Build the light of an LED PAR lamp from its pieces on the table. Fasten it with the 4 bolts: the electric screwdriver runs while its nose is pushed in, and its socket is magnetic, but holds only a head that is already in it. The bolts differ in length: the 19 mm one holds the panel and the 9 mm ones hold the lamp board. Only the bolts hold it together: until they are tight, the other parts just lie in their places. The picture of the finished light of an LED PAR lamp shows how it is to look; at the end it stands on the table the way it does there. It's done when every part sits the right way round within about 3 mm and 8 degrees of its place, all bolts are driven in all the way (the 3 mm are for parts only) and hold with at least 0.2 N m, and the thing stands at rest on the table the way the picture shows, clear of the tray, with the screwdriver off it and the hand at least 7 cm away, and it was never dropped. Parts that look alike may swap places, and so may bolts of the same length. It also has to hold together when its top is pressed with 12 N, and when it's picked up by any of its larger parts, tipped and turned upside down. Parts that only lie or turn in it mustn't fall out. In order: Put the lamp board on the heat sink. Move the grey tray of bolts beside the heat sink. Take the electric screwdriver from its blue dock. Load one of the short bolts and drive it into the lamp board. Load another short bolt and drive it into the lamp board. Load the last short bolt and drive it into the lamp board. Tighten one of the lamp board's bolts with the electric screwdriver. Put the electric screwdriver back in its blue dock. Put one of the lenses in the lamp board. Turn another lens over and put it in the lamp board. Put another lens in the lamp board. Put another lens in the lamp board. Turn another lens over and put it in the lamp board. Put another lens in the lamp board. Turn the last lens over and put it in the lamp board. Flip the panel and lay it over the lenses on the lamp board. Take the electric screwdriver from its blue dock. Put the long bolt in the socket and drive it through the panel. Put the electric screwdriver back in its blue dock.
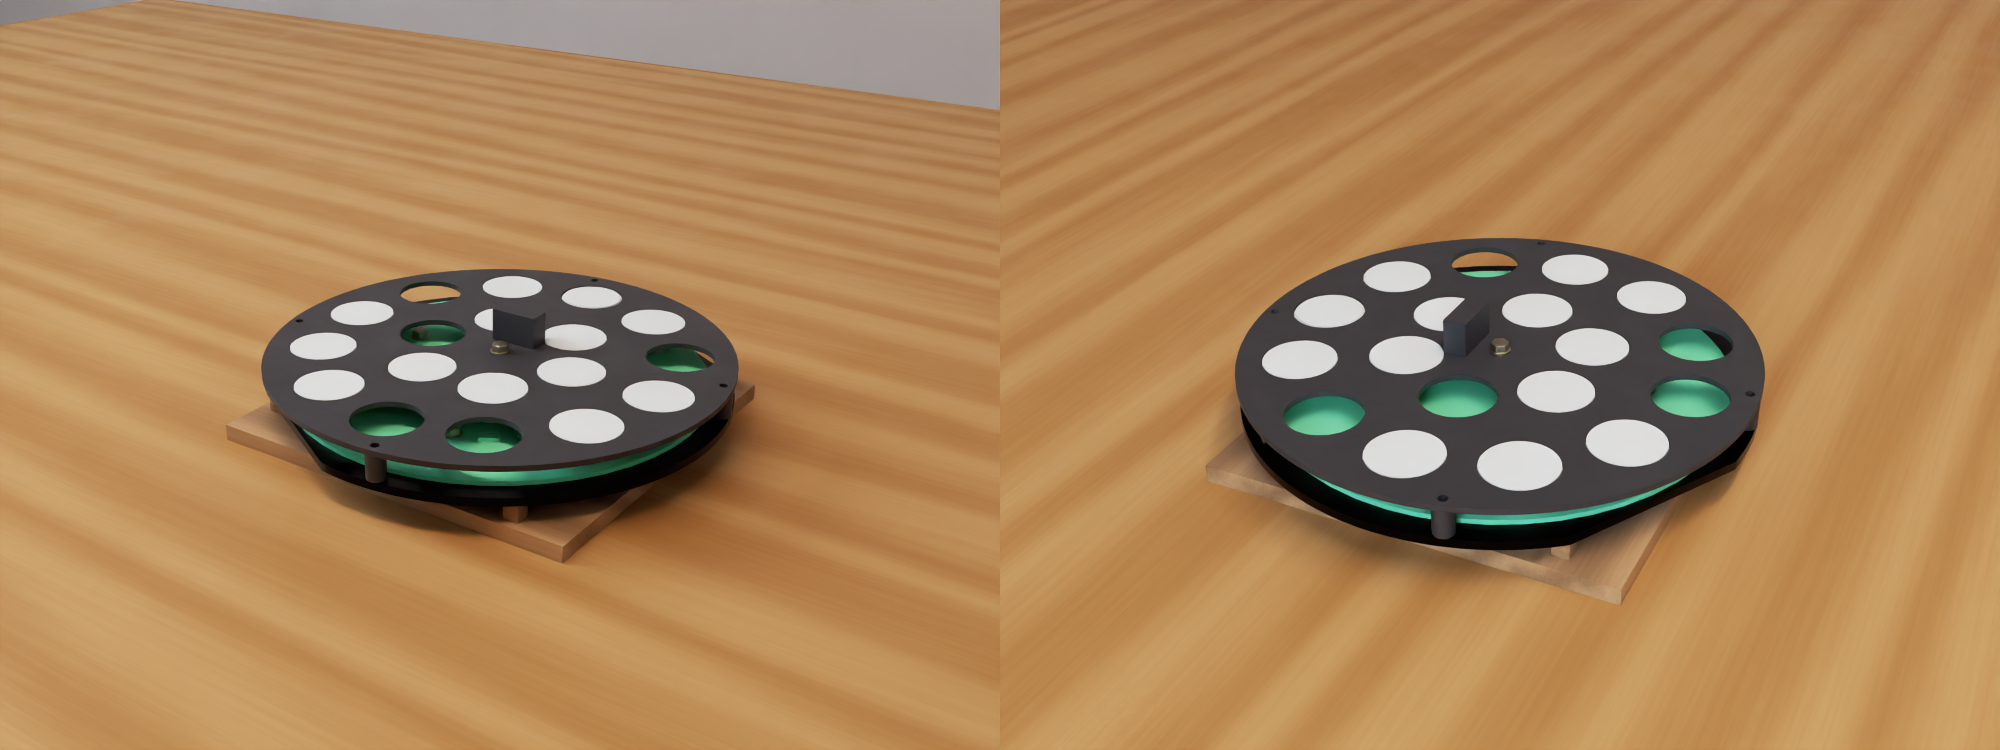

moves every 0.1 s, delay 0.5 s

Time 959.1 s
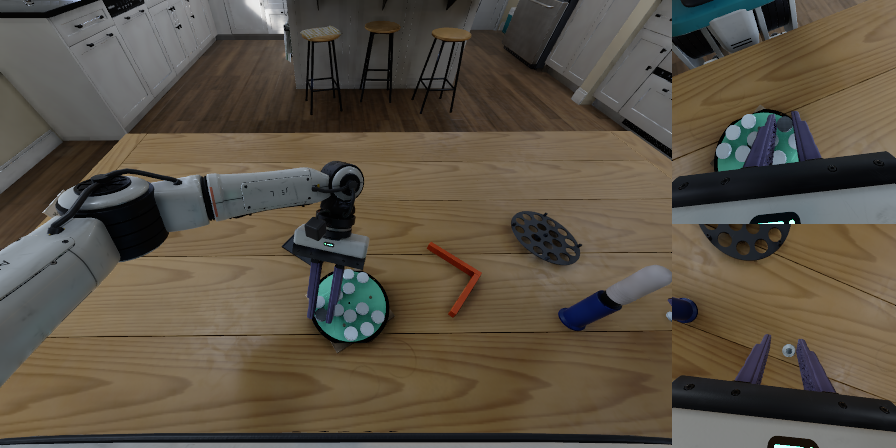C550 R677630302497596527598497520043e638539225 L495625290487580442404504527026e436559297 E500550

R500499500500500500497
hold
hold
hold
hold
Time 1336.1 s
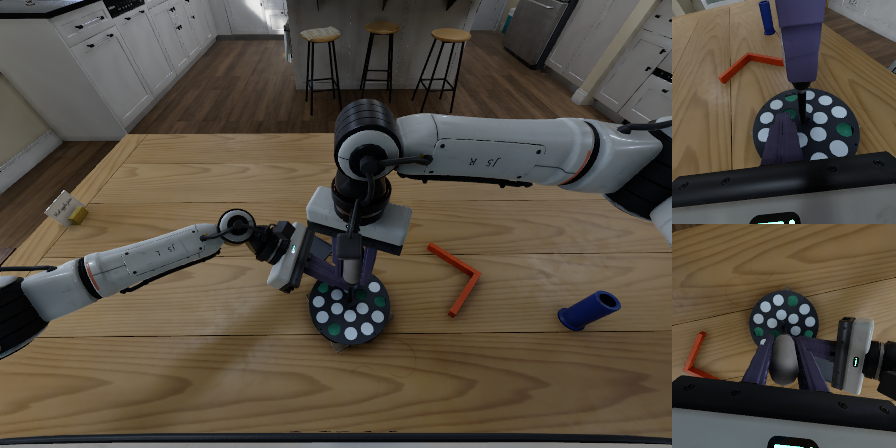C550 R505607301496600499406496533033e582542298 L511626313584553488482505402000e397578274 E500550

hold
hold
L499505500
hold
hold
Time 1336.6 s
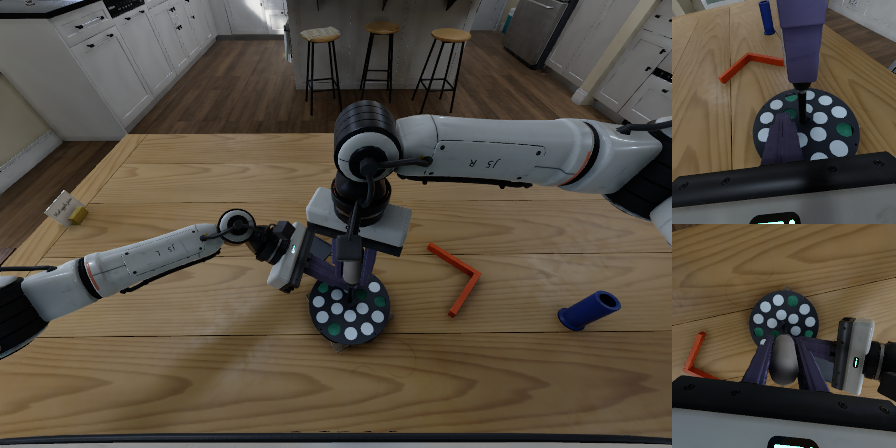C550 R505608301496600499405496532033e582542298 L511626313584553488482505402000e397578274 E500550

hold
hold
hold
hold
hold
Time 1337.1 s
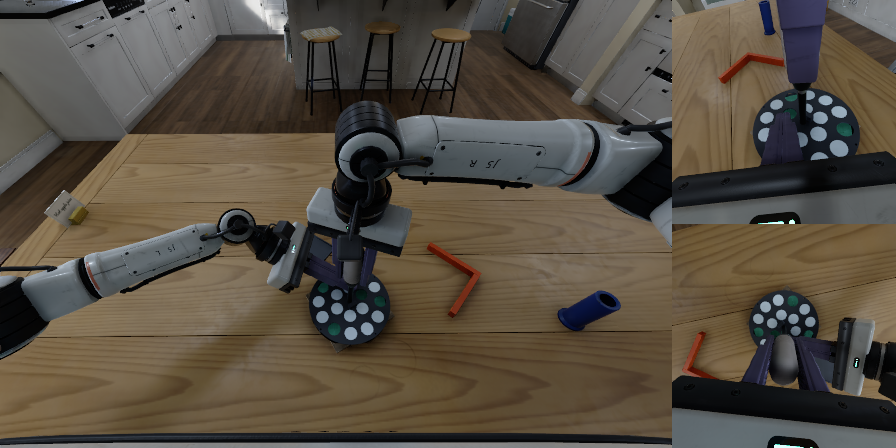C550 R505608301496600499406496533033e582542298 L511626313584553488482505402000e397578274 E500550

hold
hold
hold
hold
hold
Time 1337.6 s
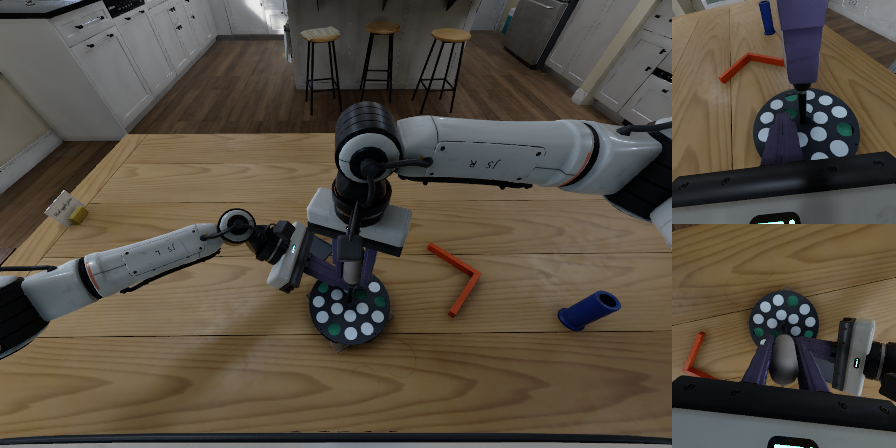C550 R505608301496600499406496533033e582542298 L511626313584553487482505402000e397578274 E500550

hold
hold
hold
hold
hold
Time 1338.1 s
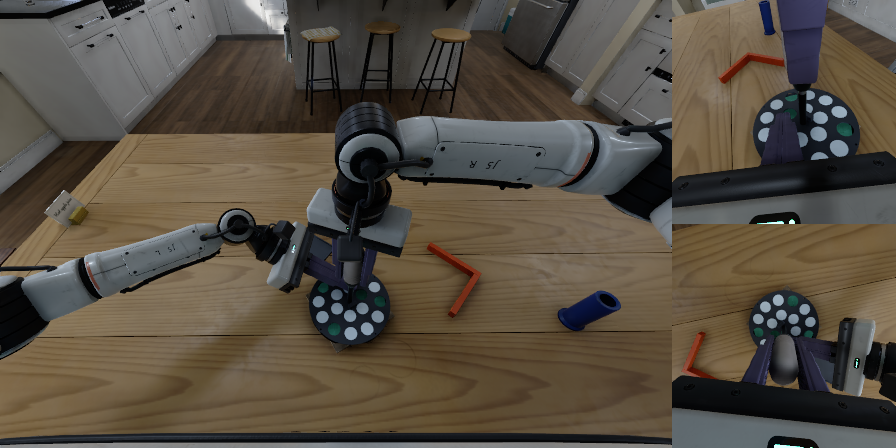C550 R505608301496600499406496533033e582542298 L511626313584553487482505402000e397578274 E500550

hold
hold
hold
hold
hold
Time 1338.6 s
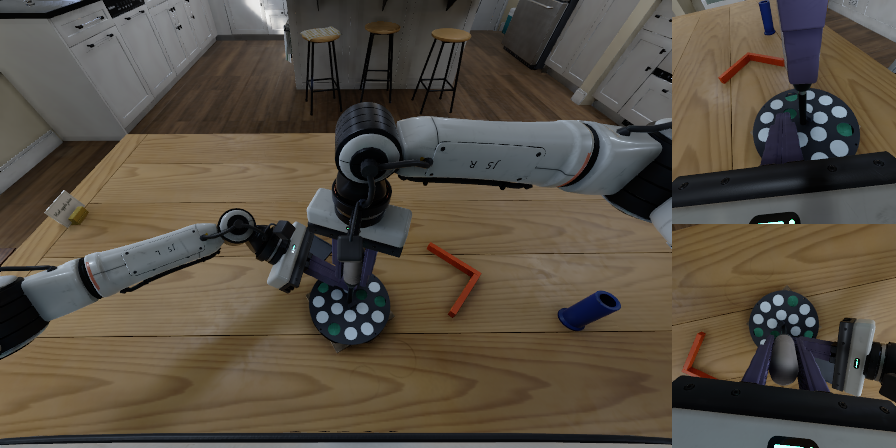C550 R505608301496600499406496533033e582542298 L511626313584553488482505402000e397578274 E500550

hold
hold
hold
hold
hold
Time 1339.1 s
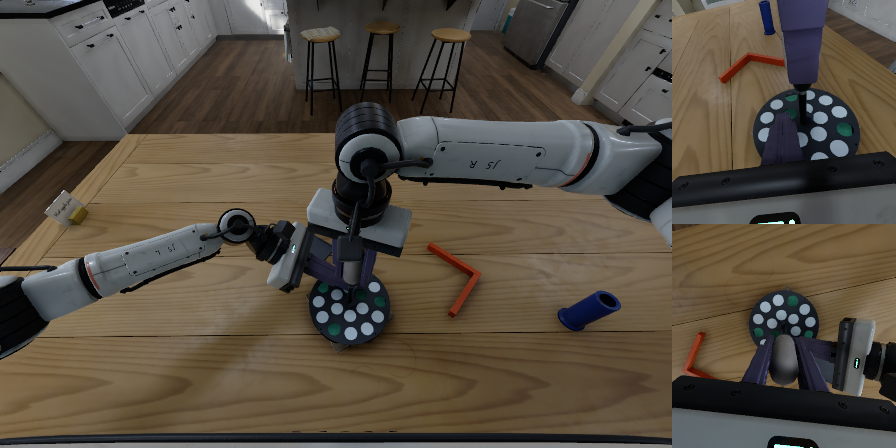C550 R505608301496600499406496533033e582542298 L511626313584553488482505402000e397578274 E500550

hold
hold
hold
hold
hold
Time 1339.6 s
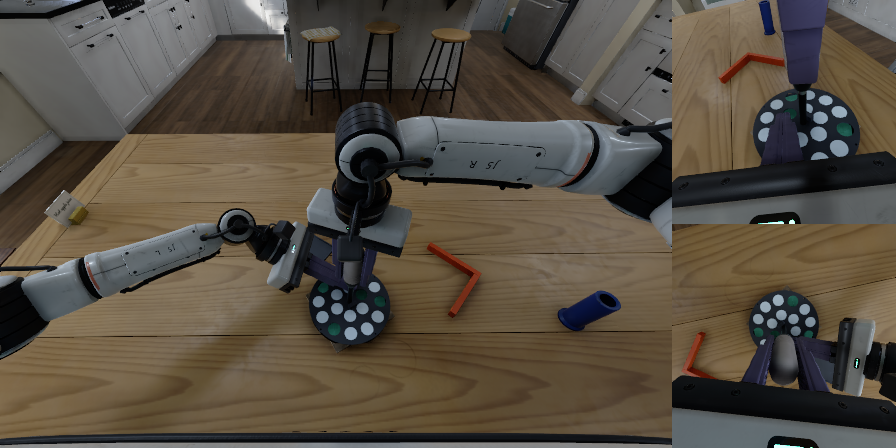C550 R505608301496600499406496533033e582542298 L511626313584553488482505402000e397578274 E500550

hold
hold
hold
hold
hold
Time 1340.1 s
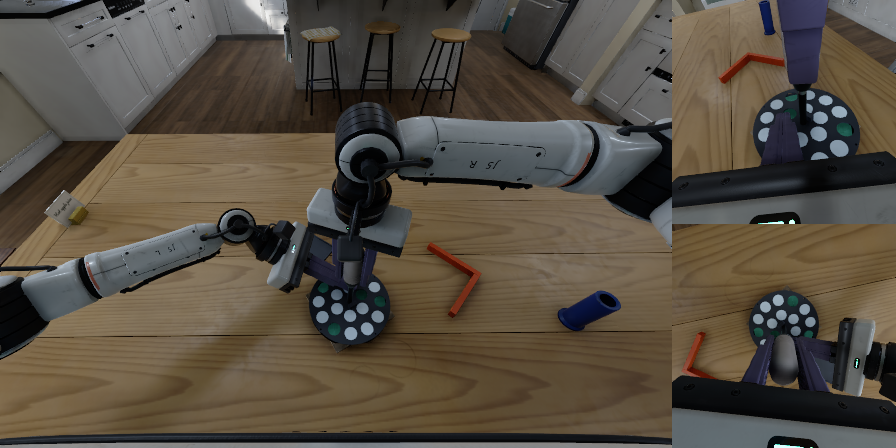C550 R505608301496600499406496533033e582542298 L511626313584553488482505402000e397578274 E500550

hold
hold
hold
hold
hold
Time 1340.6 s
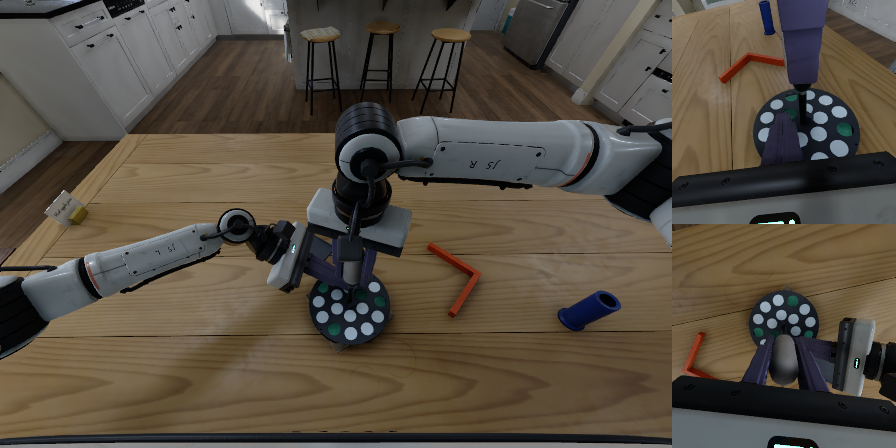C550 R505608301496600499406496533033e582542298 L511626313584553488482505402000e397578274 E500550

hold
hold
hold
hold
hold
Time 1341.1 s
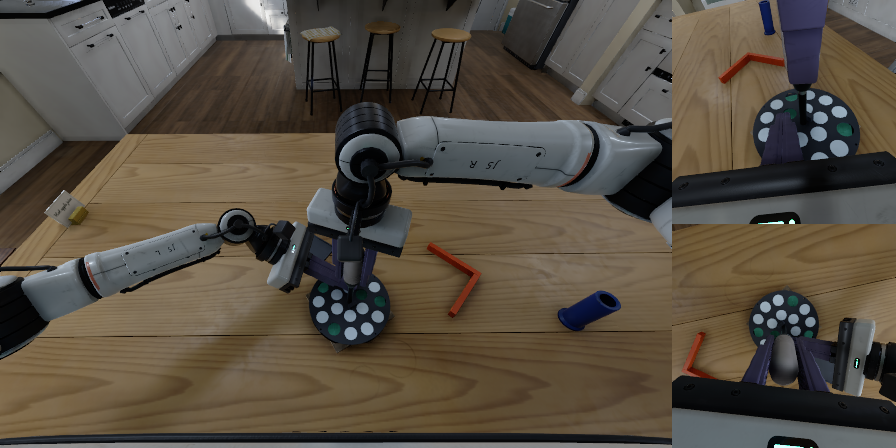C550 R505608301496600499406496533033e582542298 L511626313584553488482505402000e397578274 E500550

hold
hold
hold
hold
hold
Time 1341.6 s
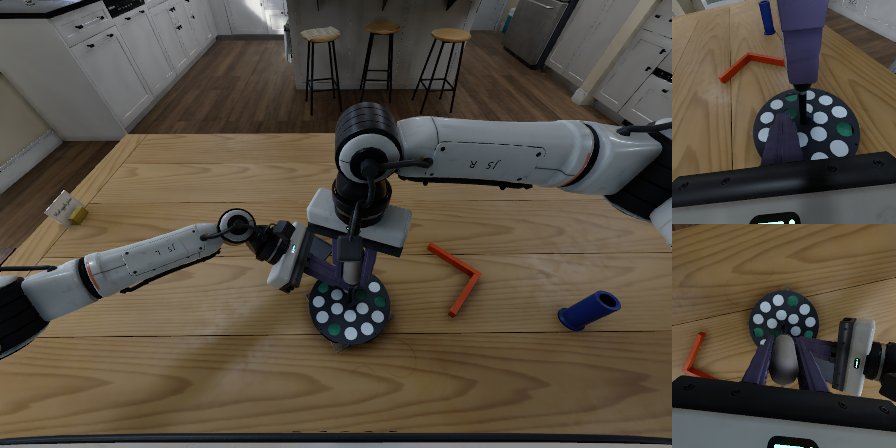C550 R505608301496600499406496533033e582542298 L511626313584553488482505402000e397578274 E500550

hold
hold
hold
hold
hold
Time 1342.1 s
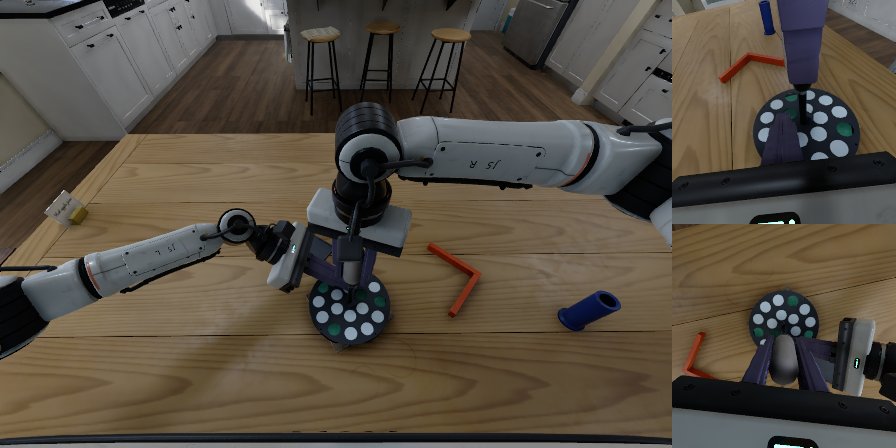C550 R505608301496600499406496533033e582542298 L511626313584553488482505402000e397578274 E500550

hold
hold
hold
hold
hold
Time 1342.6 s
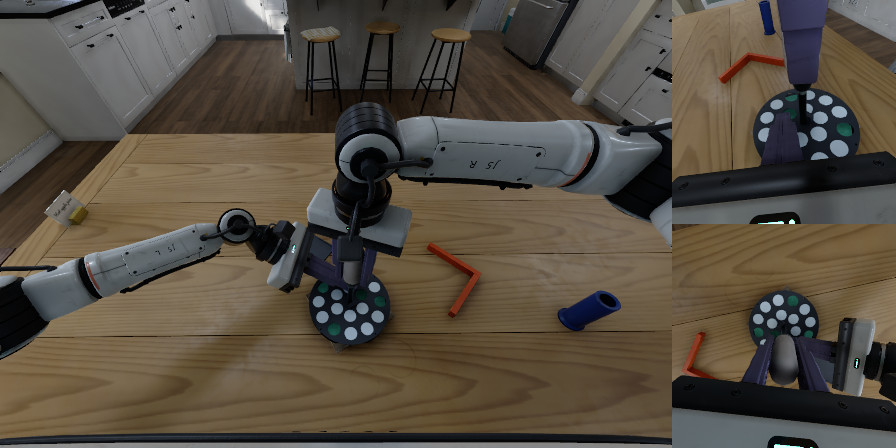C550 R505608301496600499406496533033e582542298 L511626313584553488482505402000e397578274 E500550

hold
hold
hold
hold
hold
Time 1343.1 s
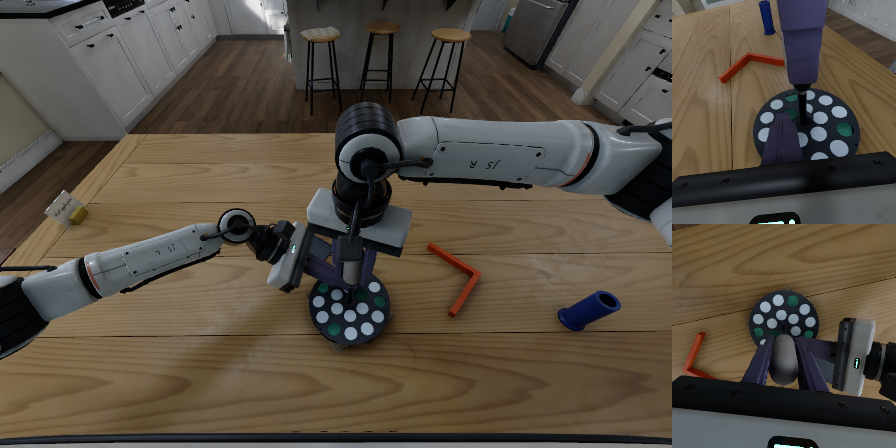C550 R505608301496600499406496533033e582542298 L511626313584553488482505402000e397578274 E500550

hold
hold
hold
hold
hold
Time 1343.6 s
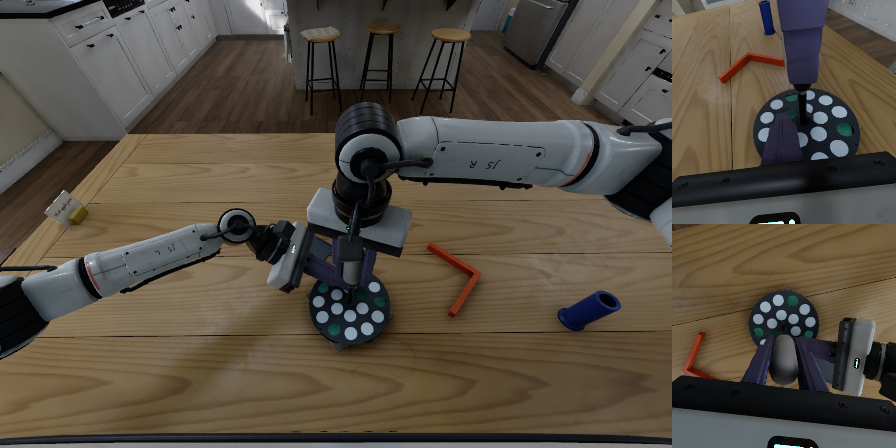C550 R505608301496600499406496533033e582542298 L511626313584553488482505402000e397578274 E500550

hold
hold
hold
hold
hold
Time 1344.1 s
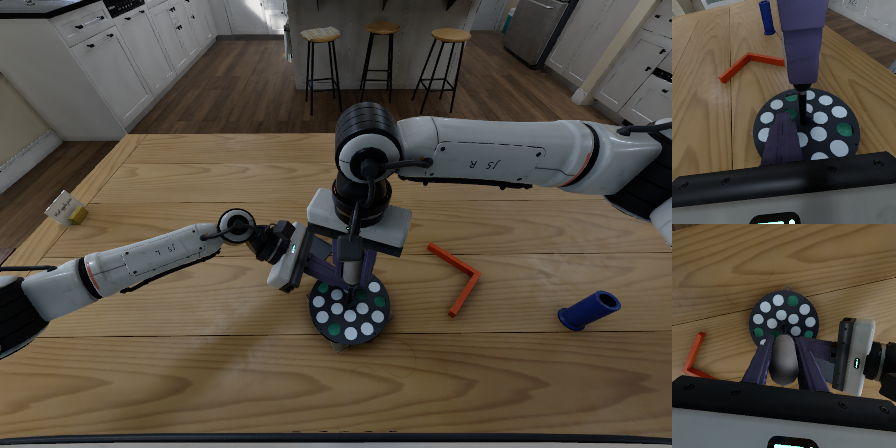C550 R505608301496600499406496533033e582542298 L511626313584553488482505402000e397578274 E500550

hold
hold
hold
hold
hold
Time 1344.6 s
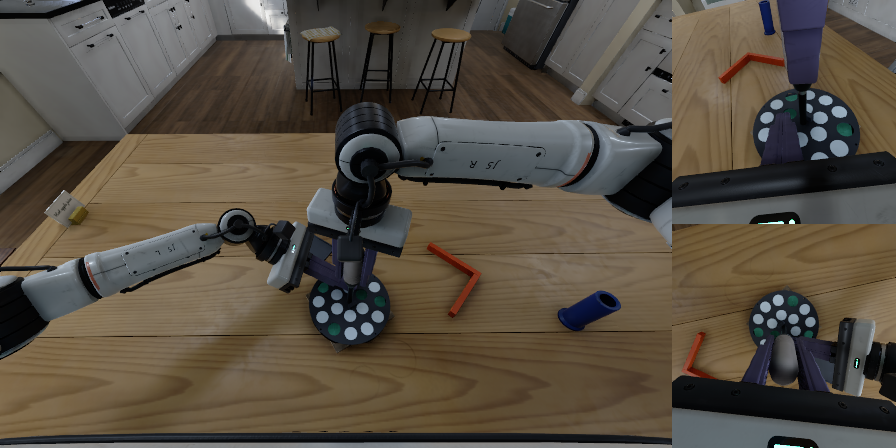C550 R505608301496600499406496533033e582542298 L511626313584553488482505402000e397578274 E500550

hold
hold
hold
hold
hold
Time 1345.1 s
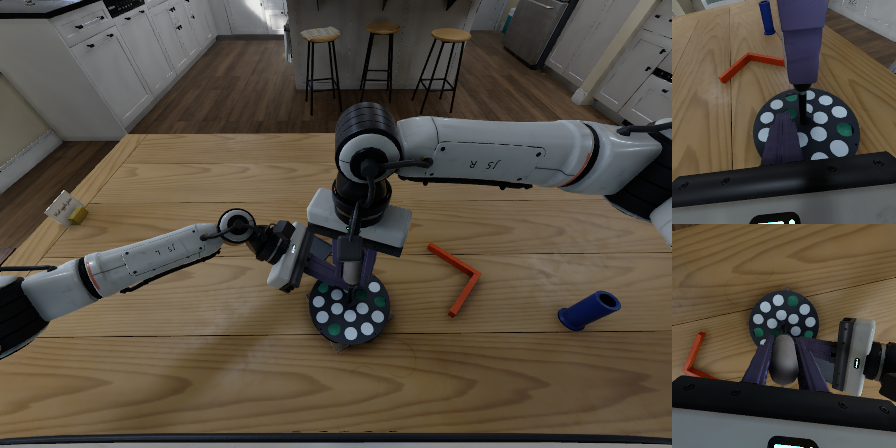C550 R505608301496600499406496533033e582542298 L511626313584553488482505402000e397578274 E500550

hold
hold
hold
hold
hold
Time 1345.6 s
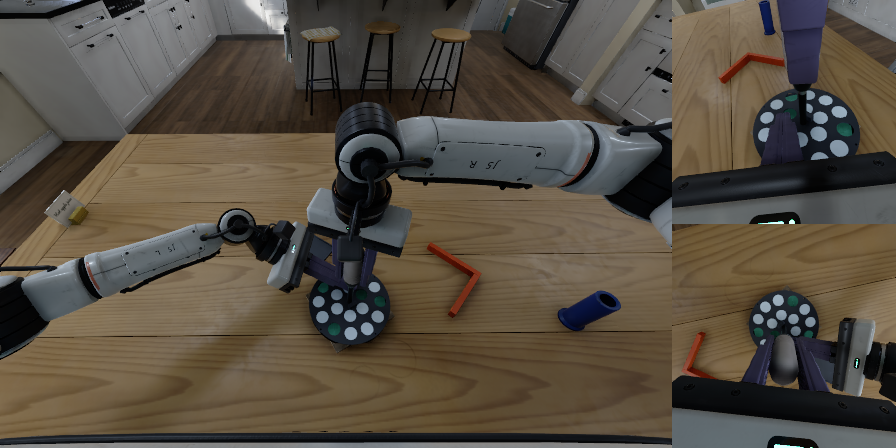C550 R505608301496600499406496533033e582542298 L511626313584553488482505402000e397578274 E500550

hold
hold
hold
hold
hold
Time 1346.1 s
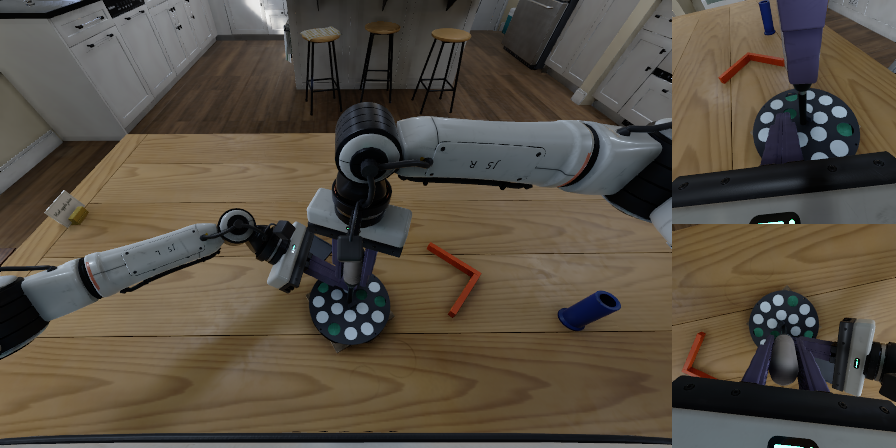C550 R505608301496600499406496533033e582542298 L511626313584553488482505402000e397578274 E500550

hold
hold
hold
hold
hold
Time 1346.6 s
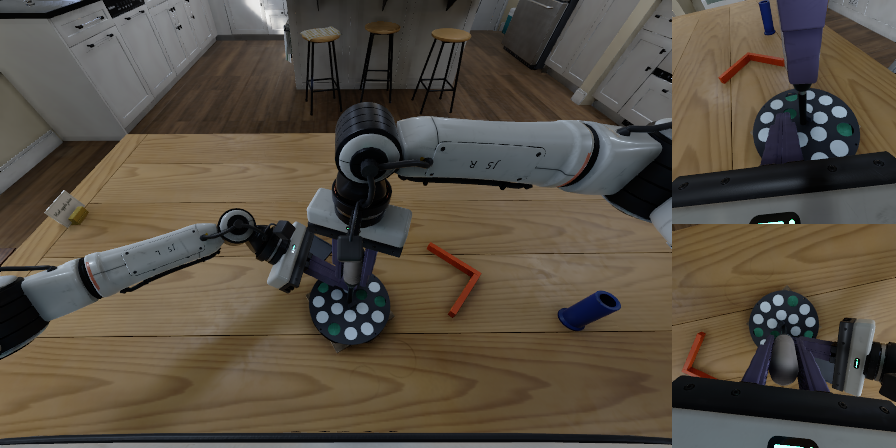C550 R505608301496600499406496533033e582542298 L511626313584553488482505402000e397578274 E500550

hold
hold
hold
hold
hold
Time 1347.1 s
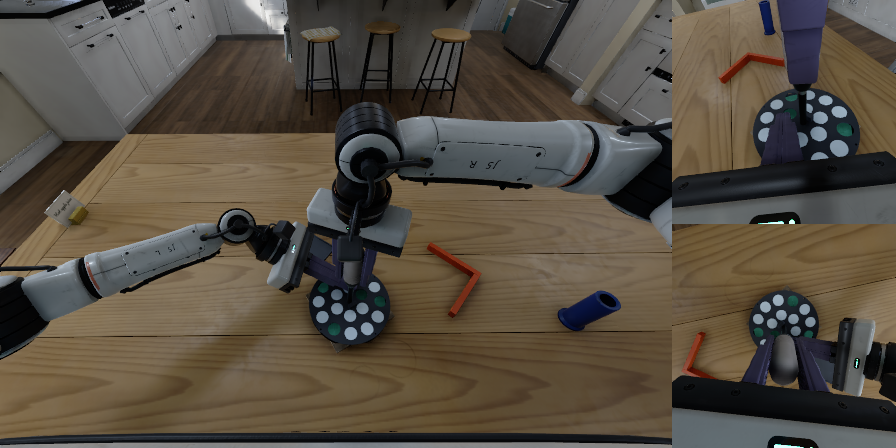C550 R505608301496600499406496533033e582542298 L511626313584553488482505402000e397578274 E500550

hold
hold
hold
hold
hold
